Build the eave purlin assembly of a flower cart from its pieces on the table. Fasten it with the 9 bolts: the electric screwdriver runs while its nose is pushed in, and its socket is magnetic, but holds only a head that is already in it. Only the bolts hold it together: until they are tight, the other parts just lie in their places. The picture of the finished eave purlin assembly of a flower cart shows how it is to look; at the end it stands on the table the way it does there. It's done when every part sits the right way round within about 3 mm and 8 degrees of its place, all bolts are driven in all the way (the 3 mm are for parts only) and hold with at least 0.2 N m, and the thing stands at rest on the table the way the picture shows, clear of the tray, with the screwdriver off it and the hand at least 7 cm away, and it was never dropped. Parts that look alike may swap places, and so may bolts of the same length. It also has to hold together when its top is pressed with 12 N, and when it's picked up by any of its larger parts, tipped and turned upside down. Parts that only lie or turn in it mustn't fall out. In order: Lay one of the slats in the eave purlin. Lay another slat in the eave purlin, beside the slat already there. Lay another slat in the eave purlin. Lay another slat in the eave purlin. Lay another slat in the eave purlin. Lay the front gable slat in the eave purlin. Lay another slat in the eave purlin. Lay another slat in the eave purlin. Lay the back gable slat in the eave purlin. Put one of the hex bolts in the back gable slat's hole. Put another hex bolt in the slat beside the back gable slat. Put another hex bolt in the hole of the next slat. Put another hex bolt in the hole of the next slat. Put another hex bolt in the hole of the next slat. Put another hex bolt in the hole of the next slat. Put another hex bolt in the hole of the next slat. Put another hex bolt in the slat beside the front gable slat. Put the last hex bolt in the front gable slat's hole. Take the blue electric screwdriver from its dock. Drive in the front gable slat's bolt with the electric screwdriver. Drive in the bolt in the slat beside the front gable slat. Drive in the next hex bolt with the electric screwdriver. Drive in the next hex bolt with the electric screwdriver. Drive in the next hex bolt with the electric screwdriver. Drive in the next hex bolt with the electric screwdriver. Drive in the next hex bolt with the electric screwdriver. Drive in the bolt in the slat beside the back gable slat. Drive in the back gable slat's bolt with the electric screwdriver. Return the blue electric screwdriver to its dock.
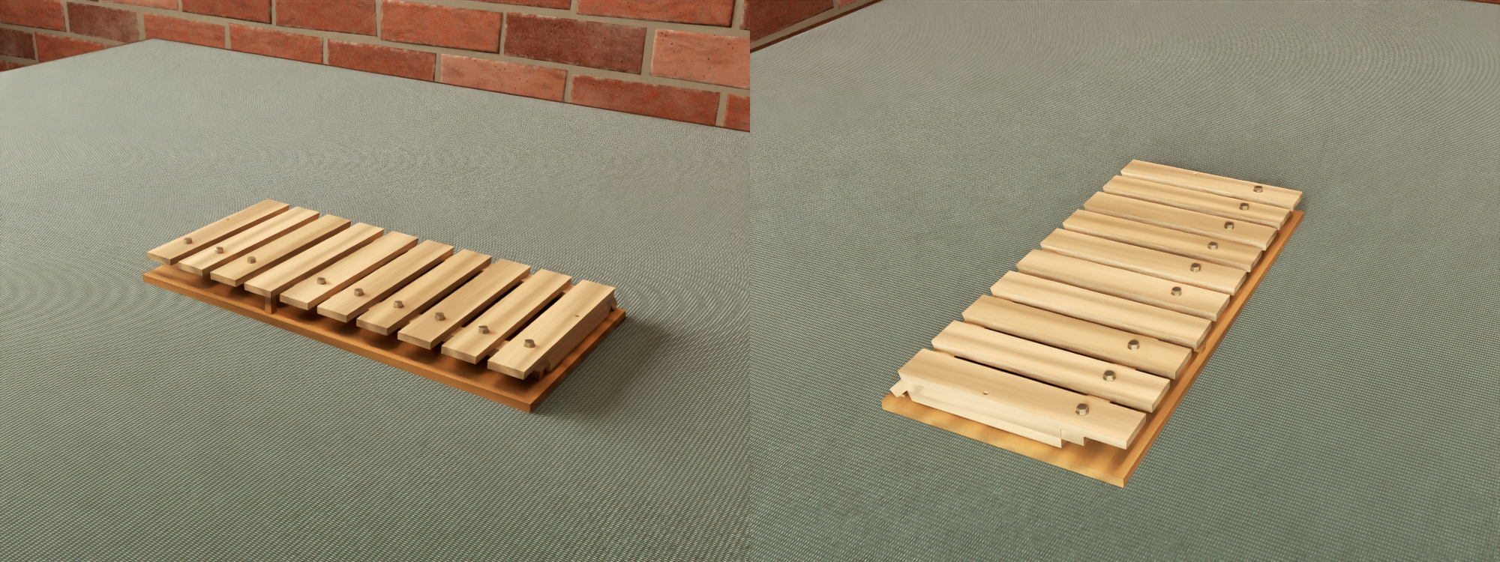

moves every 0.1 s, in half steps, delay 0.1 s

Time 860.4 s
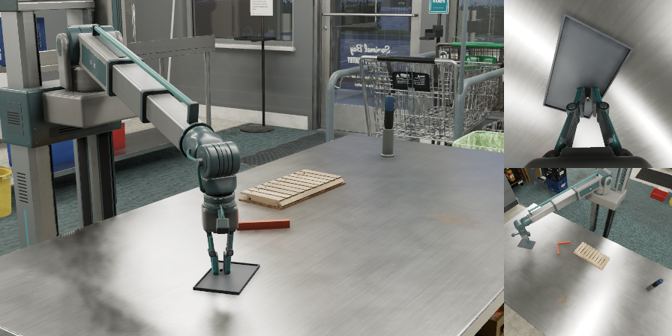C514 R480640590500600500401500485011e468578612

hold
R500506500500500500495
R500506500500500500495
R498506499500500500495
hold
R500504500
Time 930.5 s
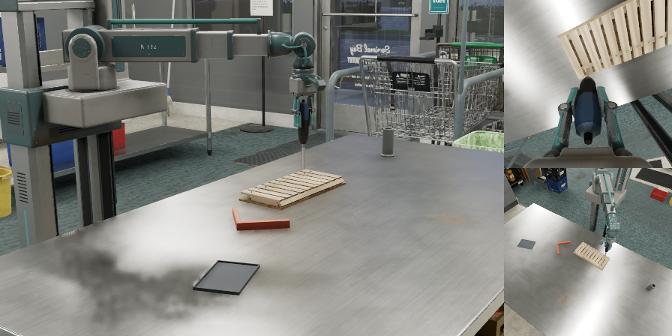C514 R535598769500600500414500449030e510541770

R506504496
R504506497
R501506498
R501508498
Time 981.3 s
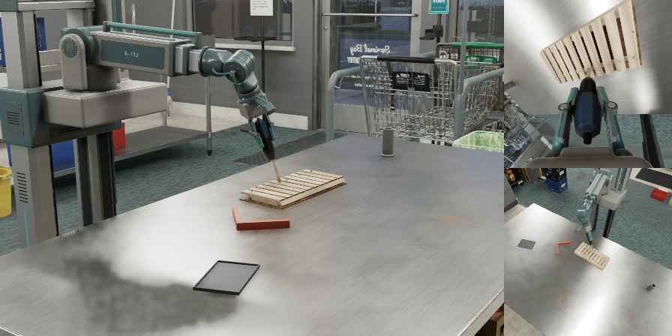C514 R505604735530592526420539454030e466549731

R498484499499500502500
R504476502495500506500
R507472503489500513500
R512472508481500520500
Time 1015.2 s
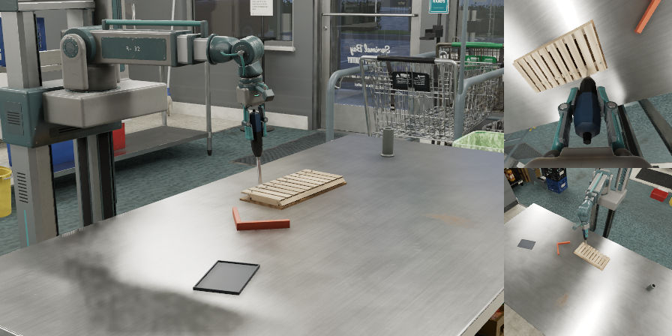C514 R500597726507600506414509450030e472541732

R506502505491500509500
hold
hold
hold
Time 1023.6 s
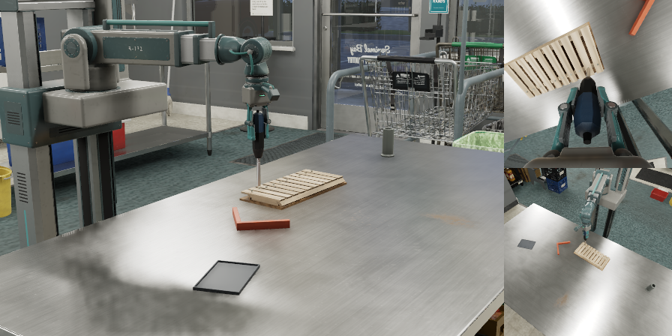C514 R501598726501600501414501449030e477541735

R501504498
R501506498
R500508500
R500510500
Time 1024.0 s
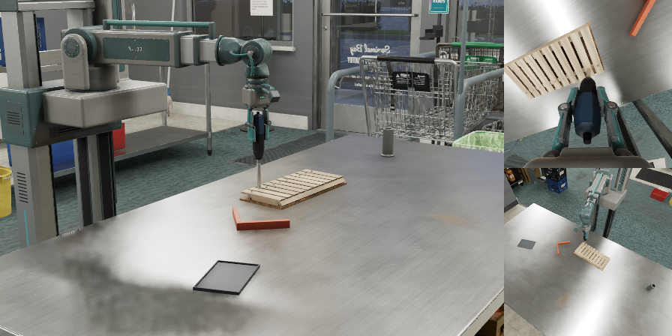C514 R501599726501600501414501449030e477542735

R499512502
R499514502
R499512502
R502510501
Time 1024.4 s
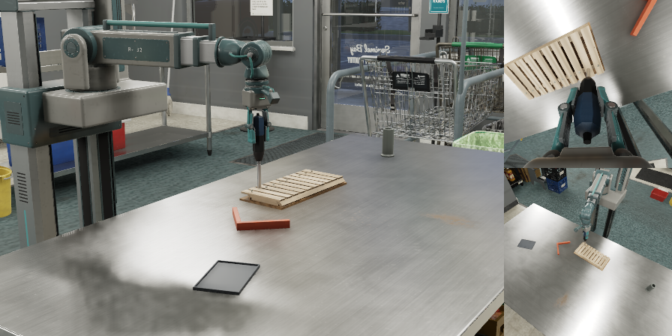C514 R501601726502600501414502449030e477543735

R500510500
hold
R500510500
hold
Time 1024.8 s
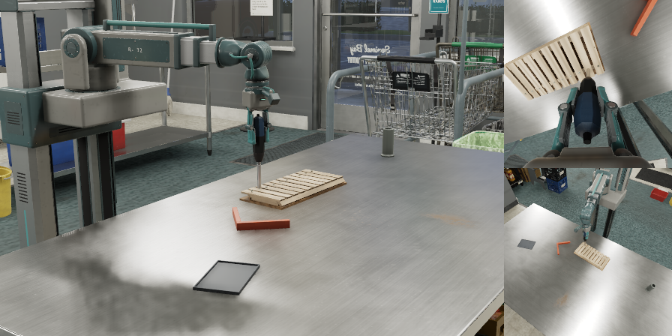C514 R501601726501600500414501449030e477543735

hold
R500510500
hold
hold
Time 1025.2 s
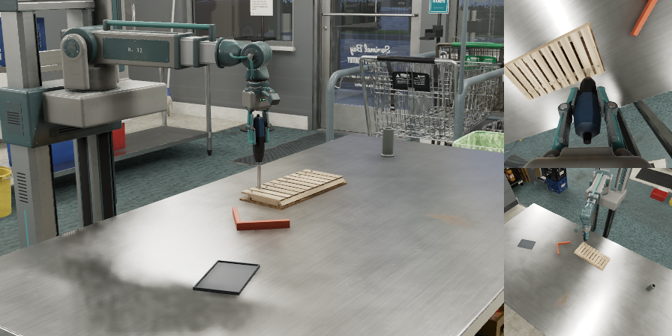C514 R501601726501600500414501449030e477543735

hold
hold
R501510498
hold
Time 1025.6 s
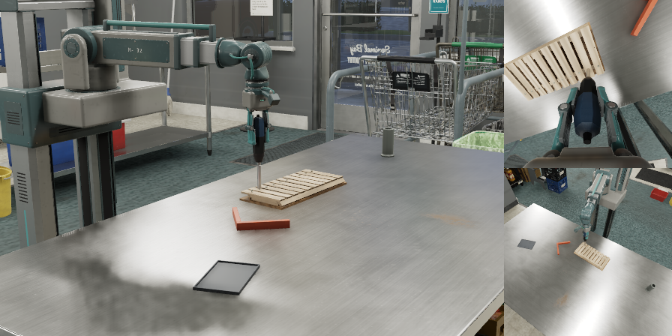C514 R501601726501600500414502449030e477544735

hold
R500510500
R500510500
hold
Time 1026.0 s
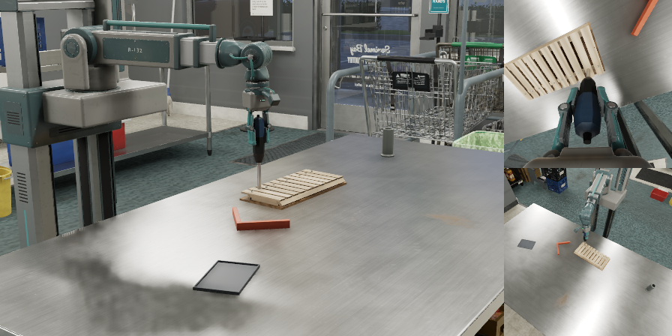C514 R501601726501600501414502449030e478544735

R500510500
hold
R500510500
R500512500
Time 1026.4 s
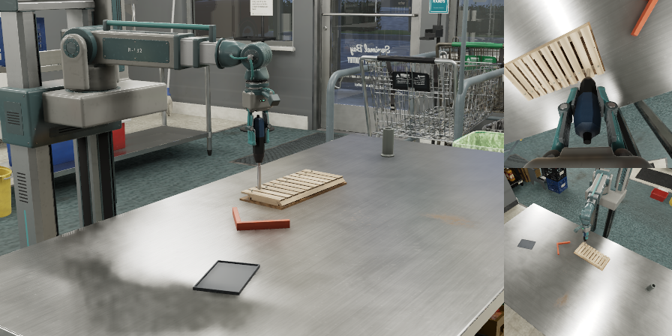C514 R501602726501600501414502449030e477544735

hold
hold
hold
R500512500
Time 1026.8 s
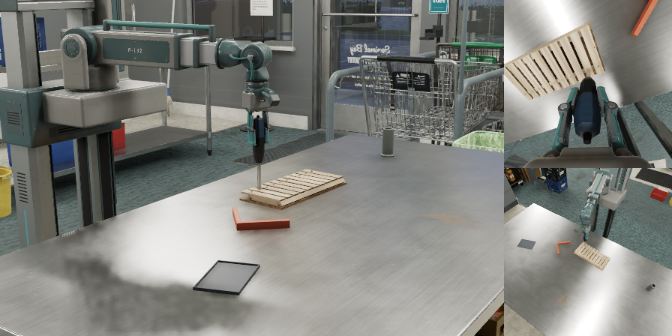C514 R501602726502600501414502449030e477544735

hold
hold
hold
hold
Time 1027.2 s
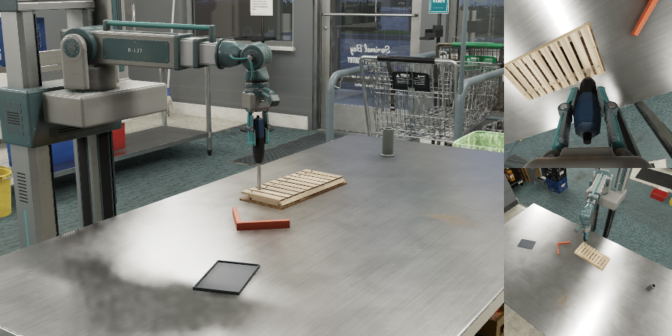C514 R501602726502600501414502449030e477544735

hold
hold
hold
hold
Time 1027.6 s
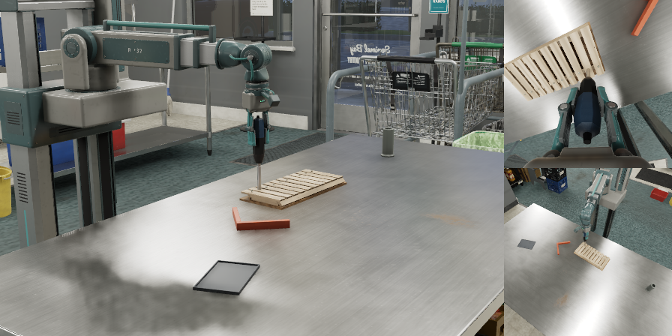C514 R501602726502600501414502449030e477544735

hold
hold
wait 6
R498504499502500501500
R495496496504500497500
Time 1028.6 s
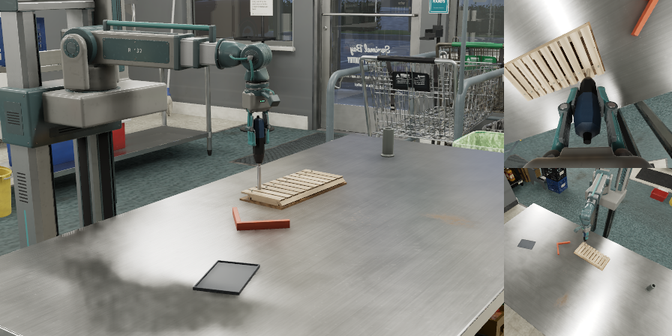C514 R501602726502600501414502449030e477544735

R487494489509500491500
R476498481518500482500
R467506473524500474500
R462510464530500470500
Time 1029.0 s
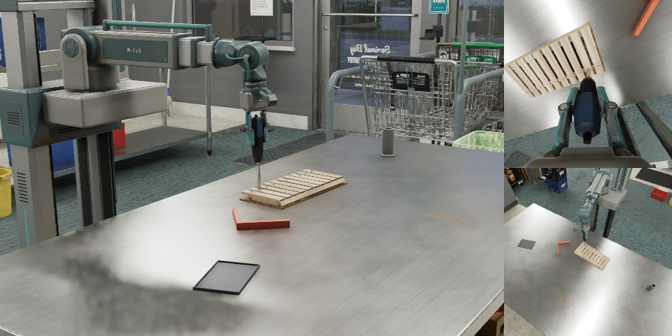C514 R500601725506600505414507449030e474543732

R460512463531500468500
R460514463529500467500
R467514471525500472500
R477514480517500479500
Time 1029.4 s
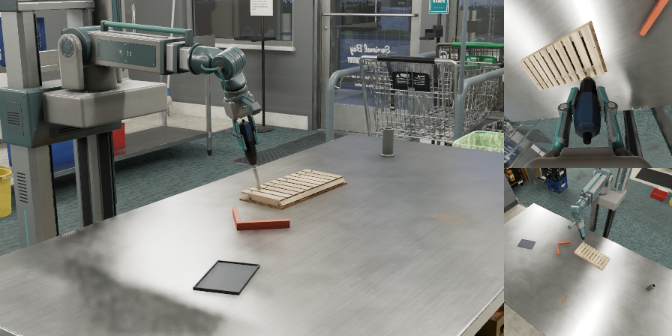C514 R493603719523595521418530452030e460547721

R487506489510500489500
R495496496
R500486500500500500500
R503476504496500505500
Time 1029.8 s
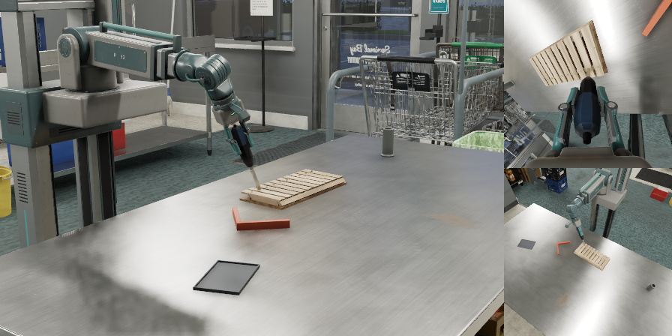C514 R490604716531591528421541455030e453550716

R505470507490500511500
R510470512484500519500
R514472516479500525500
R517478519474500530500
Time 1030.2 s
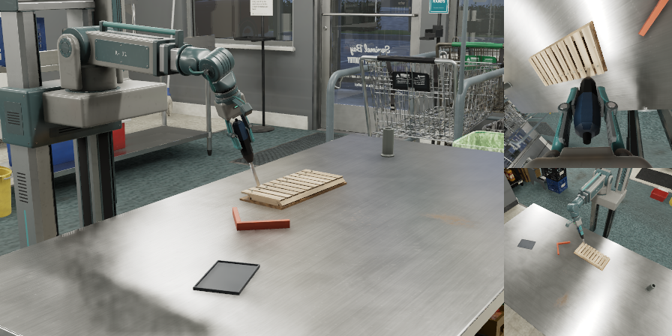C514 R491600717527593524419535453030e456545718

R517484519472500531500
R518490518473500529500
R515494514477500524500
R513498511481500520500
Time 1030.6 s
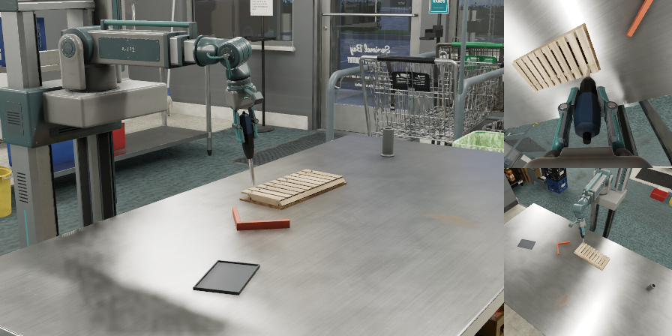C514 R494597720510599510415514450030e466541727

hold
R503500504
hold
R500500500499500502500
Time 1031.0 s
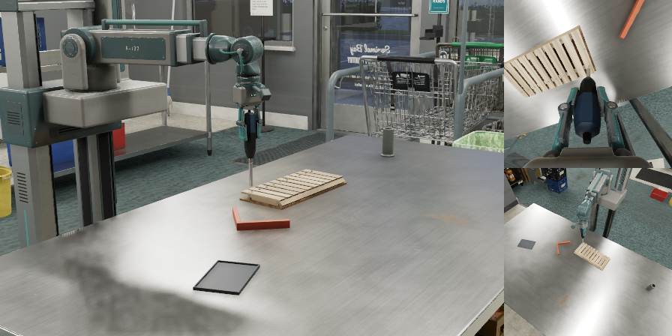C514 R495597721502600501414502449030e472540731

hold
hold
hold
hold
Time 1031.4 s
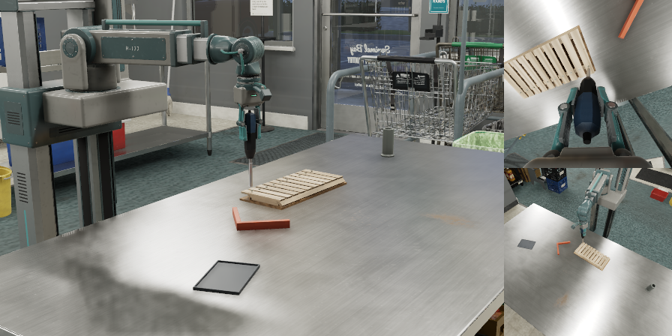C514 R495597721501600501414501449030e472540731

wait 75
R503502495
R506504492
R506506492
R505506494
R504506497
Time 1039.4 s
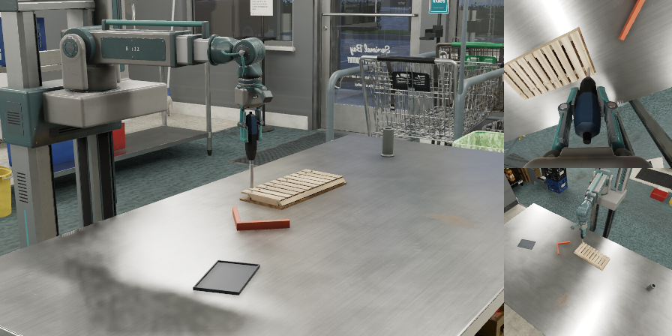C514 R496598720501600501414501449030e473541730

R503506499
R502508501
R502508501
R501512498
